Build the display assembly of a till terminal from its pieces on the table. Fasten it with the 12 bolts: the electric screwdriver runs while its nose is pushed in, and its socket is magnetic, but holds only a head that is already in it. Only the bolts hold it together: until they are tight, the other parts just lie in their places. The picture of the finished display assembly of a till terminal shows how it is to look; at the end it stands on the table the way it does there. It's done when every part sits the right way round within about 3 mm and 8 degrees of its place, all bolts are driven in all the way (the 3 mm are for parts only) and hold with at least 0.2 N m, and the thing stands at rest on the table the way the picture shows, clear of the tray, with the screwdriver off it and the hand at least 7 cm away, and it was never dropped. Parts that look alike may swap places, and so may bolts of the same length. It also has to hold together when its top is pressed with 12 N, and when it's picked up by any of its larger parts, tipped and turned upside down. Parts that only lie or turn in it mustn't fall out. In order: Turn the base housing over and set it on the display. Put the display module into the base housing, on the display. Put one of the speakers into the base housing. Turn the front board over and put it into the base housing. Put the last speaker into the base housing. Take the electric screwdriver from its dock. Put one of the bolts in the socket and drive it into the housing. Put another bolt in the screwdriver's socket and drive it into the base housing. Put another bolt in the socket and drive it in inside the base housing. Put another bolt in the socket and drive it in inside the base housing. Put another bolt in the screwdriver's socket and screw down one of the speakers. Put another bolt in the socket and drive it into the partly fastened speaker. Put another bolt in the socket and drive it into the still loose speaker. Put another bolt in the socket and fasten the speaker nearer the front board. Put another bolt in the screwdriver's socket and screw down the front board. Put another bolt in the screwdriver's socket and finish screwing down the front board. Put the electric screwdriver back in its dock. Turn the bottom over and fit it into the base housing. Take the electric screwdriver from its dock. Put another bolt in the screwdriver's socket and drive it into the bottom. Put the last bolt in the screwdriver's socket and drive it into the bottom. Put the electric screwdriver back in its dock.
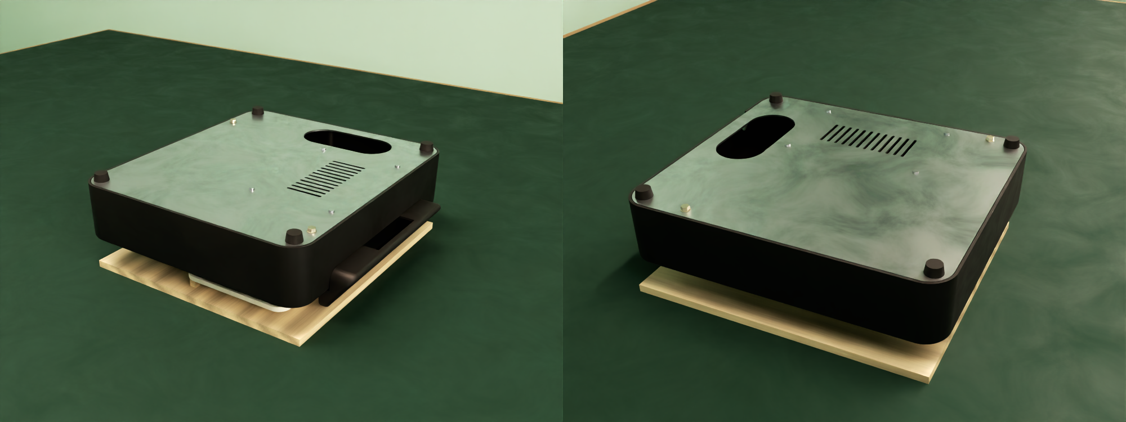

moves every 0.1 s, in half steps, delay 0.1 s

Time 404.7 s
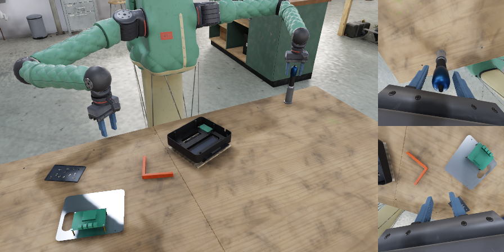C535 R425661480502600497450498413040e325630554 L643683639499600502401499511059e645619767

L497520501
L498518499
L500510500
hold
hold
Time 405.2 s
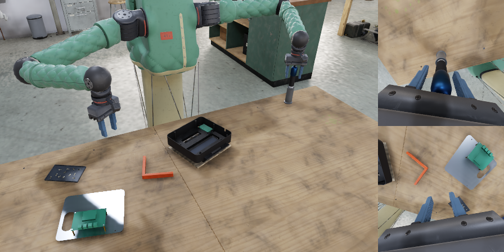C535 R425661480502600497450498413040e325630554 L643688639499600502401499511059e645619766

L497498501500500500460
L497498501500500500460
L497496501500500500460
L499496502500500500464
hold
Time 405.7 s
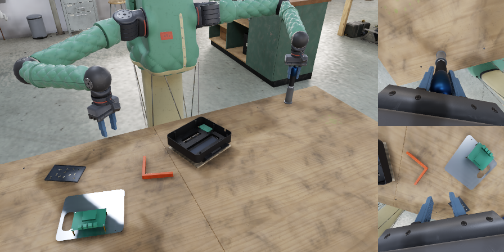C535 R425661480502600497450498413040e325630554 L643688639499600502401499511034e645618766

hold
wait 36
R497498501500500500469 L499496502
R485506504500508500500 L499480502
R468520507500520500500 L499458502
R447534511500532500500 L497432501
